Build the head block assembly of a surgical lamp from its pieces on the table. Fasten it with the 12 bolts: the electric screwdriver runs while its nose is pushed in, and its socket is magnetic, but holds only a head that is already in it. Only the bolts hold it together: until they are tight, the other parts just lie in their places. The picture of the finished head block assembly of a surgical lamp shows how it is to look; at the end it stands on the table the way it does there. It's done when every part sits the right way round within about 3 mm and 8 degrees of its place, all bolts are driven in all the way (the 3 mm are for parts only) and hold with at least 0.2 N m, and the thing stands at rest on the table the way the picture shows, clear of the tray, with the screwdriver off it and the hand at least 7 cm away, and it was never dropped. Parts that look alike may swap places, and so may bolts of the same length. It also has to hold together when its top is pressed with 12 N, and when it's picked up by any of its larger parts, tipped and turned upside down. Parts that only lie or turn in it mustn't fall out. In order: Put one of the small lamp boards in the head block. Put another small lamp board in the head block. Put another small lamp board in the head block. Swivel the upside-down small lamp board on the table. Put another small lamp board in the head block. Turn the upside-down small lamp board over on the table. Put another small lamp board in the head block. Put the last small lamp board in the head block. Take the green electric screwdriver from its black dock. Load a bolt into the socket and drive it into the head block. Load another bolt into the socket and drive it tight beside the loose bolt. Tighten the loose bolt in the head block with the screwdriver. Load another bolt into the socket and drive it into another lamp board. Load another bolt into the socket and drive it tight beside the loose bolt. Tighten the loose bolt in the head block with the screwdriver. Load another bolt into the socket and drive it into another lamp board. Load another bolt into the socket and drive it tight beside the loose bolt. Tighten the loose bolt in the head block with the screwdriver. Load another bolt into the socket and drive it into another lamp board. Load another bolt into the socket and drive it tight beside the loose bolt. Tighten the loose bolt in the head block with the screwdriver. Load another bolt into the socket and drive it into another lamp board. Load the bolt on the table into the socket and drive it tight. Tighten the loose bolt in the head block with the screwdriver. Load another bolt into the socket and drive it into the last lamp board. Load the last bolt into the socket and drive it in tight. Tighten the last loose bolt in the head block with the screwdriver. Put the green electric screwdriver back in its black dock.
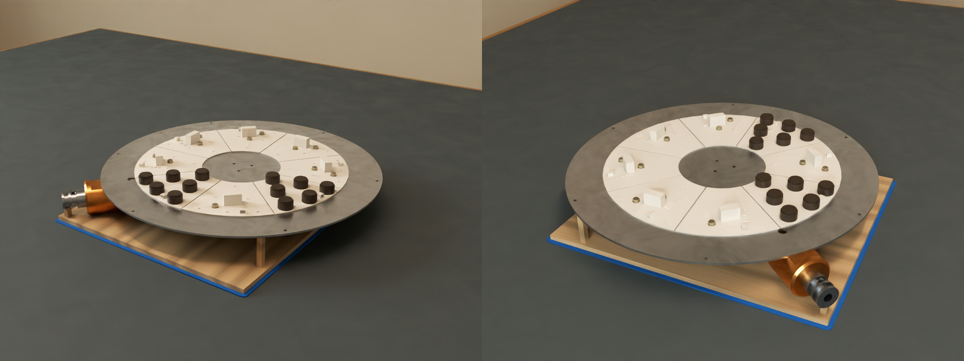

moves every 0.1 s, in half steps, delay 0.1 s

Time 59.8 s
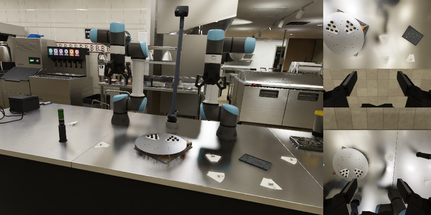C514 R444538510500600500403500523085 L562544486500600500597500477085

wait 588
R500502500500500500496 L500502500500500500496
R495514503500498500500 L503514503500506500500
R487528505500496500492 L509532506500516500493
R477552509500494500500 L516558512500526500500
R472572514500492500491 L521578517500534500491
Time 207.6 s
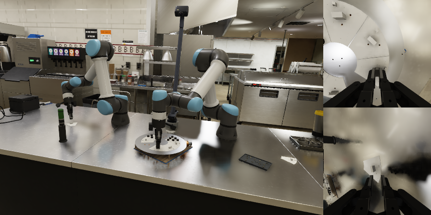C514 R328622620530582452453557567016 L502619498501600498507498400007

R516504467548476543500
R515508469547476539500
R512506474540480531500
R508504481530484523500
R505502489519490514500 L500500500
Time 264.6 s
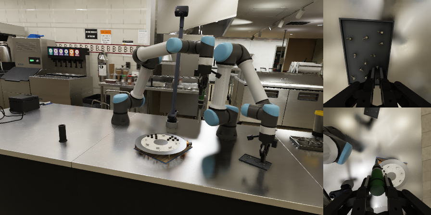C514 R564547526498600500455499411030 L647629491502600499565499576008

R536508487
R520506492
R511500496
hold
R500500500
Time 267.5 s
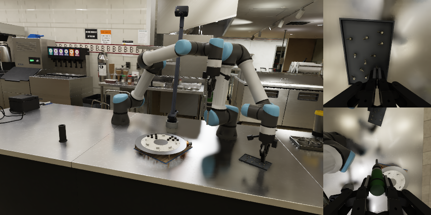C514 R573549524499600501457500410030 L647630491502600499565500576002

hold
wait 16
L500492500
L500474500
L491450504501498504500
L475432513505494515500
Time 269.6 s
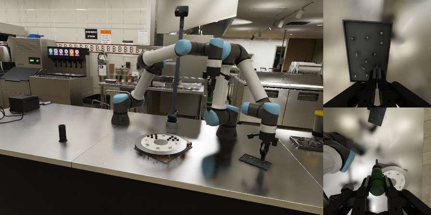C514 R573549524499600501457500410030 L647626491502600499565500576002

L447436525512490529500
L420454538519488545500
L407470543523486554500
L400476544524484557500
L402476544527484555500
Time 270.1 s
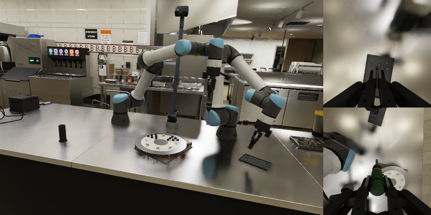C514 R573549524499600501457500410030 L625613501463592512553511584002

L403472542531486556500
L405470541531488556500
L406472545533488556500
L408472545533488556500
L406472545533490556500
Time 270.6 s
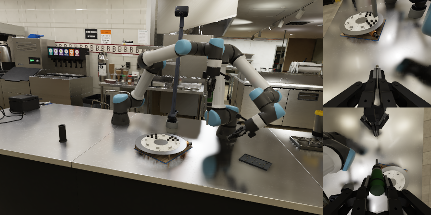C514 R573549524499600501457500410030 L602606511426562525539509592002

L409476541532492550500
L414478538528494541500
L430484532518498529500
L446492523
L464498515
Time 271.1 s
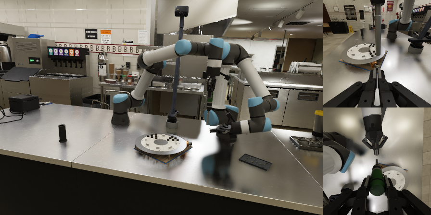C514 R573549524499600501457500410030 L580601521409527531532500595002

L478500507
L489500502
hold
hold
hold
hold
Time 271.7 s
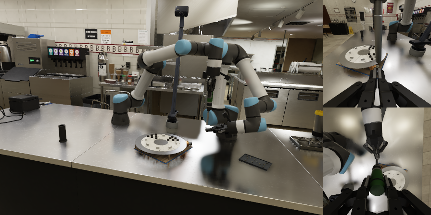C514 R573549524499600501457500410030 L575601523409526531532500595002

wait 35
R498500500
R494510499
R492518498
R494518499
R498512500 L500498500
R504504499
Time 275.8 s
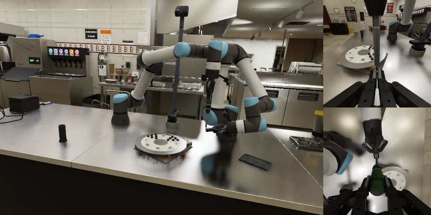C514 R572552523499600501457500410030 L575601523409526531532500595002

R506500499
R503502503
R497502505
R494502501
R495502497
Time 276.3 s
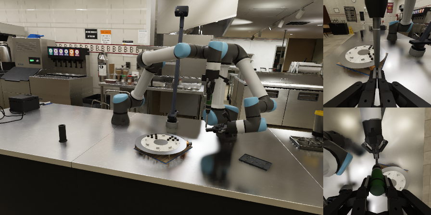C514 R572553524499600500457500410030 L575601523409526531532500595002

R499502494
R503502495
R505502497
R504502501
R500502502
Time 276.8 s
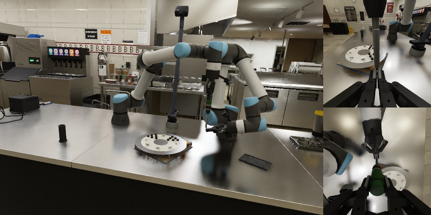C514 R572553523499600501457501410030 L575601523409526531532500595002

R498502502498492500500
R500504500498470500500
R502504498498444500500
R505504497500420500500
R505504497500404500500 L500498502
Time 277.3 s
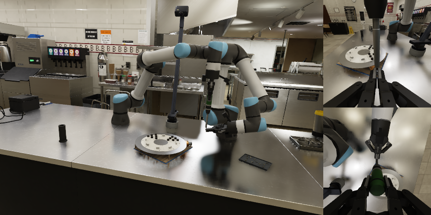C514 R572553523499600500485500401030 L575601523409526531532500595002

R504504499498398500500
R502502498498400498500
R502502498498412498500 L500498500502500502500
R502504498498434498500
R502504500496492499500
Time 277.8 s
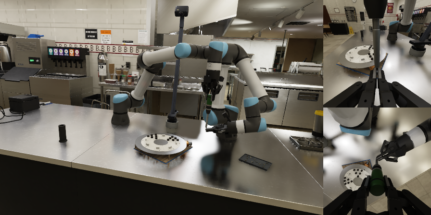C514 R573553523499600501566501425030 L575601523408526531532500595002

R500502500498548500500
R500502500498578500500
R500504498498586500500
R500502500498580500500
R498500500498564500500
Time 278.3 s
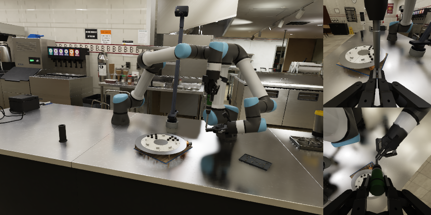C514 R573553523499600500514501401030 L575601523408525531532500595002

R498502500498536500500
hold
hold
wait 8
R500498500
R500490500
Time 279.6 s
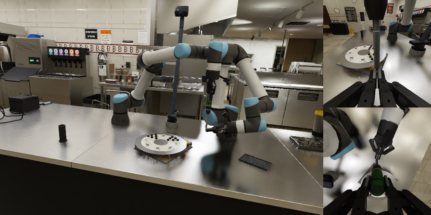C514 R573553523499600500498500400030 L575601523408525531532500595002

R502484500498500500500
R506480501
R507484504498500500500
R505490503
R502492502
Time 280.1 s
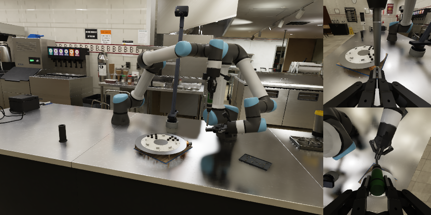C514 R574550524499600499498499400030 L575600523408525531532500595002

hold
hold
hold
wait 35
R498506502
R494514501
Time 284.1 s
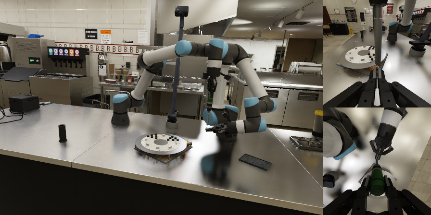C514 R574550524499600499498499400030 L575600523408525531532500595002

R492516498
R496510499
R502504498
R504500499
R501498496498500500500
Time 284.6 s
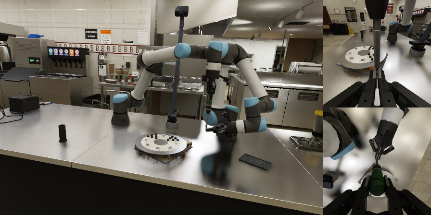C514 R573553524499600499498499400030 L575600523408525531532500595002

R495496497
R494498499
R497498503
R501498504
R505498503
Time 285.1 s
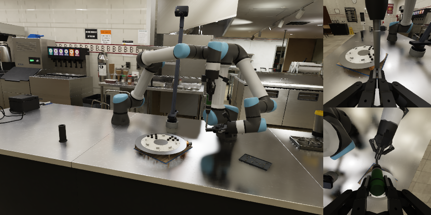C514 R572553524500600499498499400030 L575600523408525531532500595002

R505498497
R501498494
R497498495
R496498499
R498498500498522500500
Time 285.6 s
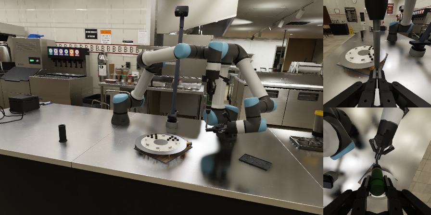C514 R573553523499600499498499400030 L575600523408525531532500595002

R502500500498550502500
R502500500498574502500
R502500500498590500500
R500500498498598500500
R502500498500600500500
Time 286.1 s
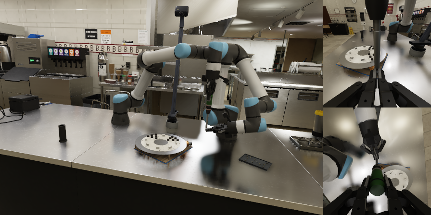C514 R573553524499600500440499420030 L575601523408525531532500595002

R502500500500592500500
R500502500498578500500
R500502500498524500500
R500500500500464500500
R500500500498428502500
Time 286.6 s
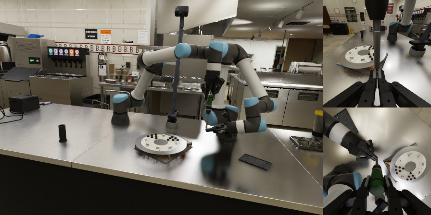C514 R573553524499600501408499461030 L575601523408525531532500595002

R500500500498414500500
R500500500498416500500
R500502500500428500500
R500500500498456500500
hold
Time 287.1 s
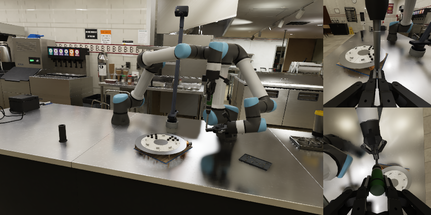C514 R573553524499600499455499411030 L575601523408525531532500595001

hold
hold
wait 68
L500500500500500500503
hold
R498500500 L502498500
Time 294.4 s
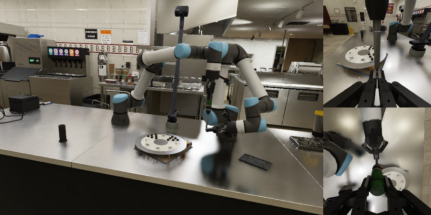C514 R573553524499600499457499410030 L575601523408525531532500595009

R485496503 L515494495
R466498505500500502500 L532492485496500499500
R443512500 L550496466481504492500
R424528491 L560502450465510484500
R412536489 L556514432446518476500
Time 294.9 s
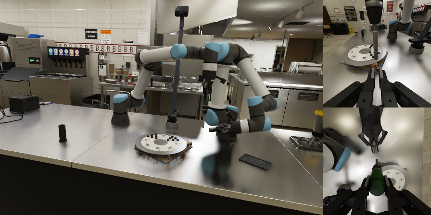C514 R564556524499600499457498410030 L584600518410532530534508594008

R412538491 L545526426437526470500
R411542487 L543530425434532465500
R414542483 L546528432434536463500
R416540483 L554526442437540462500
R425534486 L560526458443544461500
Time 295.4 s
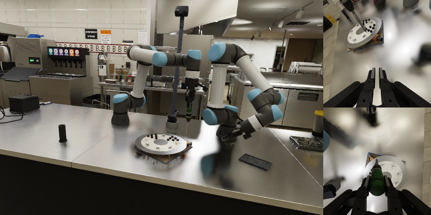C514 R540567520499600499457499410030 L597606499433571523564541565008

R439526489 L568528470446548457500
R459516493 L573528483450550456500
R474508496 L581528493455554453500
R486504497 L584528502462556451500
L580530507470554452500
